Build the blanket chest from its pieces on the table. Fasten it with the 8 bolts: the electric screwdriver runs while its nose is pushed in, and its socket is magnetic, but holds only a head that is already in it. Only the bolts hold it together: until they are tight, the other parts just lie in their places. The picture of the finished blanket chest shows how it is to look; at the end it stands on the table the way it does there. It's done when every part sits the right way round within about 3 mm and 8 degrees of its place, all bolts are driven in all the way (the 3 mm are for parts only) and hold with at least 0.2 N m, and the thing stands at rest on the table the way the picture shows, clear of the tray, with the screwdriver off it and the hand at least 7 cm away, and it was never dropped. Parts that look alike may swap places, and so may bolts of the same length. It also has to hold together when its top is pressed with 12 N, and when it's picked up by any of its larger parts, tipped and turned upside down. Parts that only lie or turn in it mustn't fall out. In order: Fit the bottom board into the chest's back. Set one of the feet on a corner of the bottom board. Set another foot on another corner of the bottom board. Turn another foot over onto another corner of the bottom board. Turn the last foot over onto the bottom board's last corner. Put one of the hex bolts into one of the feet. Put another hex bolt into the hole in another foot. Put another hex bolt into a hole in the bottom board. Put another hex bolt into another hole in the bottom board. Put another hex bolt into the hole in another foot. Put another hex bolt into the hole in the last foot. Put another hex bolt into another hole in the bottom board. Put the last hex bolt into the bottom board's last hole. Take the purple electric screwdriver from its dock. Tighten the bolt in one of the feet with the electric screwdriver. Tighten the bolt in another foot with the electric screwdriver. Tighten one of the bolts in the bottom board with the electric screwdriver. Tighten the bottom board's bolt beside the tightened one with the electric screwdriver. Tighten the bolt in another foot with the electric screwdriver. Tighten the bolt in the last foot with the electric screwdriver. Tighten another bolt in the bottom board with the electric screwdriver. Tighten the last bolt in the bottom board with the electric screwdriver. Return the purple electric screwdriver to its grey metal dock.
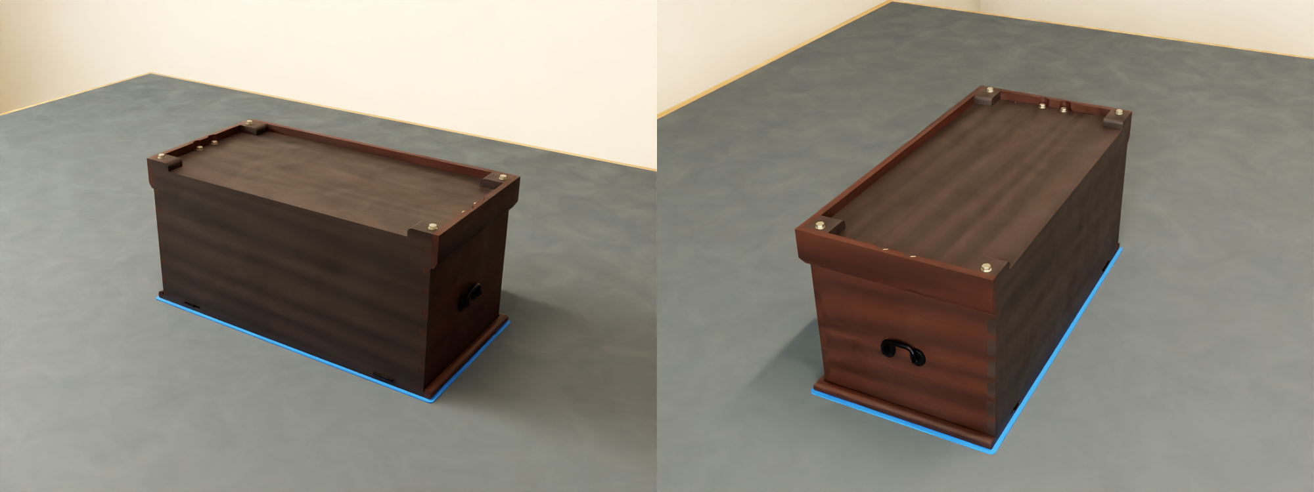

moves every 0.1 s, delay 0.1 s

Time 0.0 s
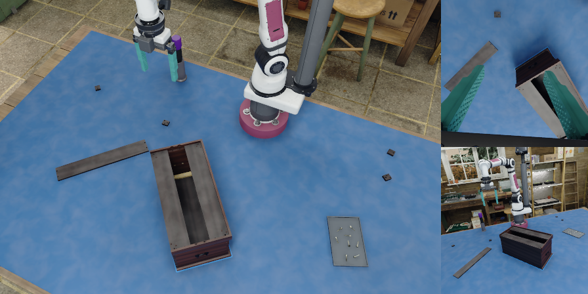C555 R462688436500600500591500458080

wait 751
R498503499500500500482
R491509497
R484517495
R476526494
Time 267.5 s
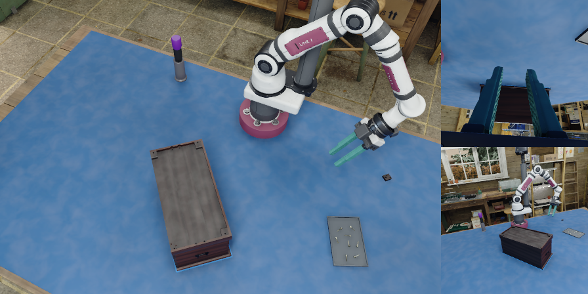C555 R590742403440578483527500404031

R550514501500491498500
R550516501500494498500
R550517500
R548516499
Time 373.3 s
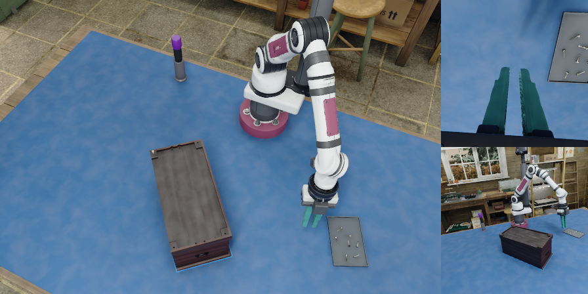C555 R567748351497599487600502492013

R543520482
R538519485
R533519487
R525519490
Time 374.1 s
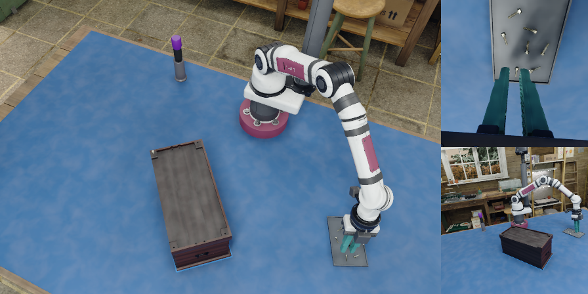C555 R591763341498599487600501493013

hold
hold
hold
hold
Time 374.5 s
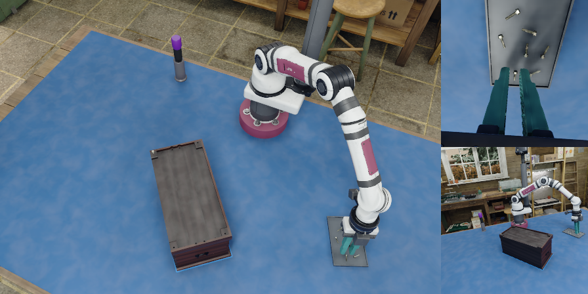C555 R591765341499599486600500493013

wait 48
R501502499
R501505499
R501507499
R501507500
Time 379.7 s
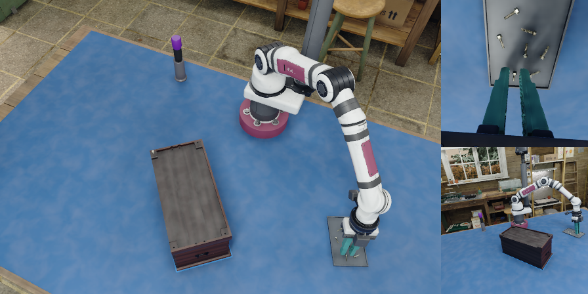C555 R591767341499599486600500493013

R500505500
R500503500
R500502500
R500502500
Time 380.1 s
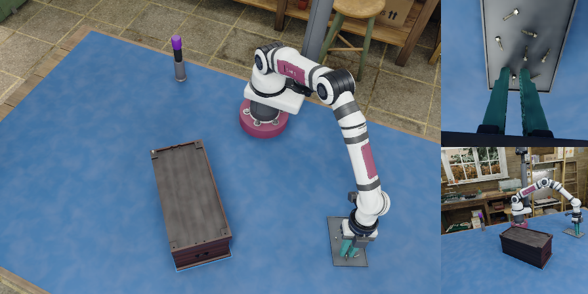C555 R591769341499599486600500493013

hold
R500501500
R500501500500500500487
hold
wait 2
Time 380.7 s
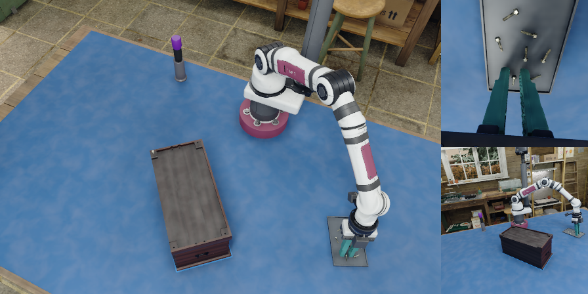C555 R591769341499599486600500493006

hold
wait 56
R500494501
R498485501
R490477507502498502500
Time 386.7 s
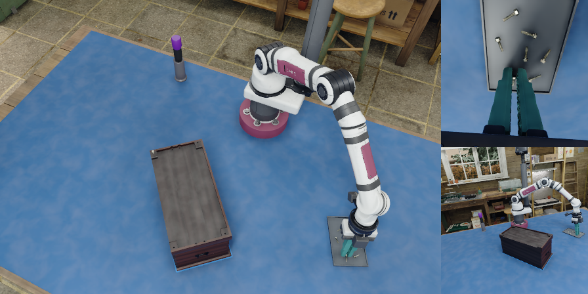C555 R591767341499599486600500493006

R479474516504496506500
R469474521507493510500
R463475523511490514500
R461477525514488516500
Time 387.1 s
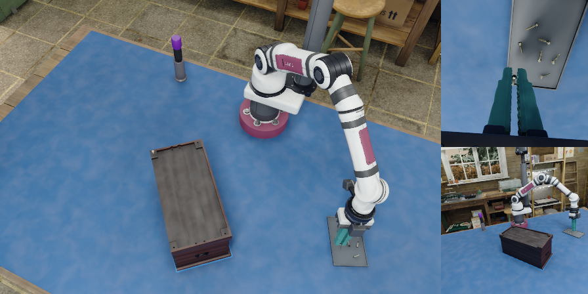C555 R581756348491599492600509502006

R460478526515488516500
R459479527516488516500
R458479528516489515500
R458480528516489514500
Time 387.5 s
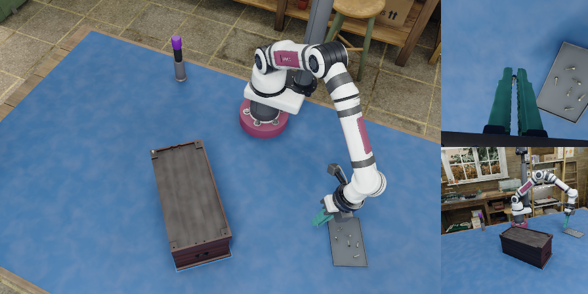C555 R564747359470595509593528523006

R457481528517490513500
R457481529517491512500
R457481530517491512500
R457481530518491511500
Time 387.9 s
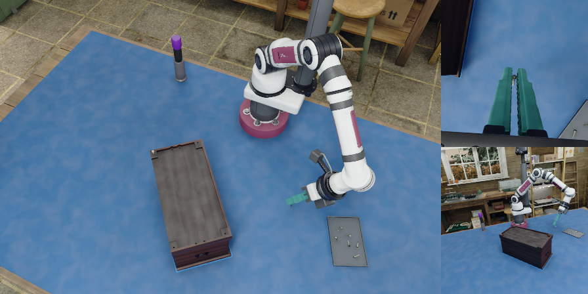C555 R546739371453585523583535543006

R458482530518492511500
R458483530518492510500
R459483529519493510500
R458484529519493509500
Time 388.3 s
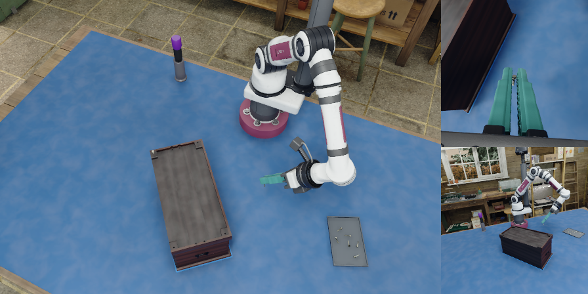C555 R528731384438570536572532561006

R458485529519494509500
R458486529520494508500
R458486528520494508500
R459487528520495507500
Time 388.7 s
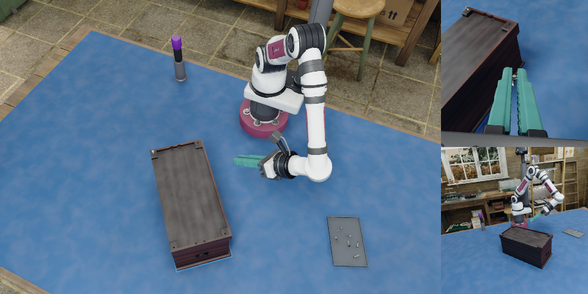C555 R509725397428551547563520575006

R461488527520496507500
R464491525517496506500
R467495522514497504500
R473500518509498503500
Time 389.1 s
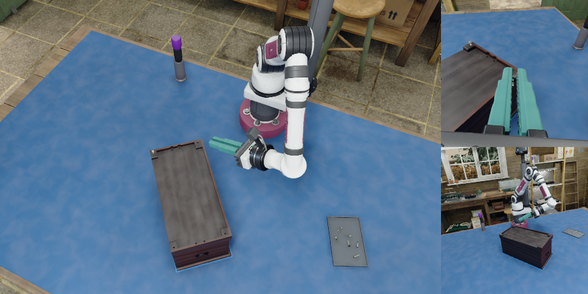C555 R493721408421531553558505582006

R480505514505499502500
R488509508
R495511503501500500500
R499508501
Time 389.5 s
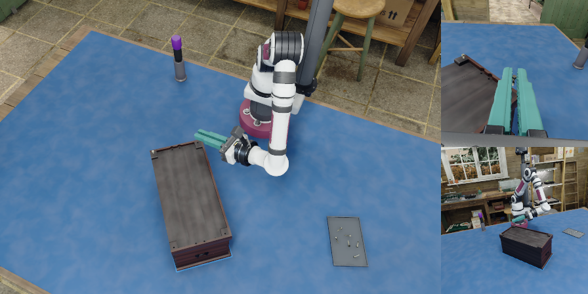C555 R486723413420526555557501582006

R500503500
hold
hold
hold
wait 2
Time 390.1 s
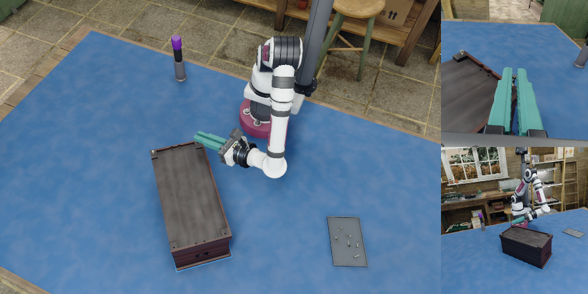C555 R486725413420526555557500582006

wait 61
R500502499
R500504498
R500504498
R500503499
R500503499
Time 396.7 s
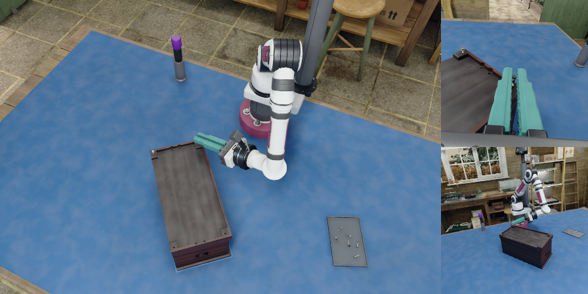C555 R486726412420526555557500582006

hold
R500502500
hold
R499501500
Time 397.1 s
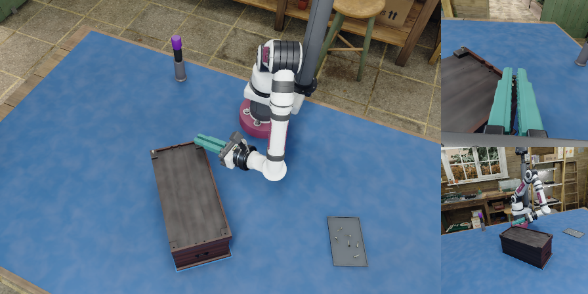C555 R486727412420526555557500582006

hold
hold
hold
R501501500
R501501501
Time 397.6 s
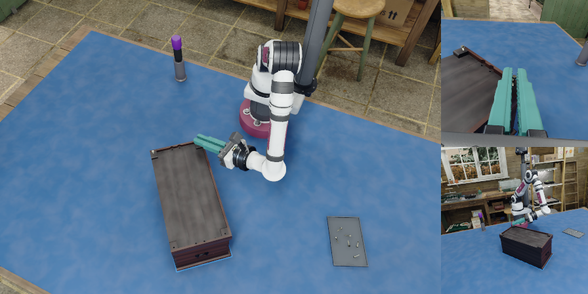C555 R485727412420526555557500582006

R500501501
R499501501
hold
hold
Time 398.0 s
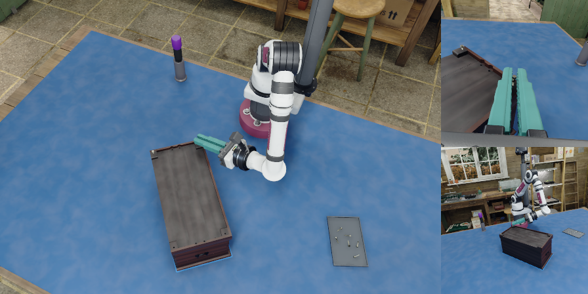C555 R485728412420526555557500582006

R500501499
hold
R501501500
R501501500
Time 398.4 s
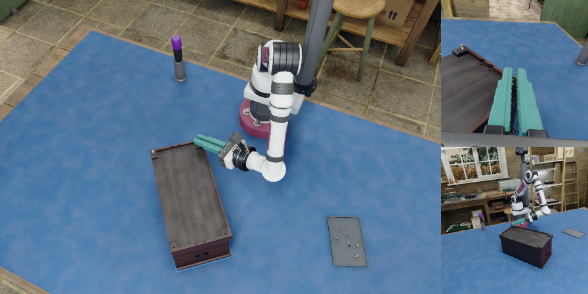C555 R485728412420526555557500582006

R500501500
hold
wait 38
R500501500
R500502500500500500514
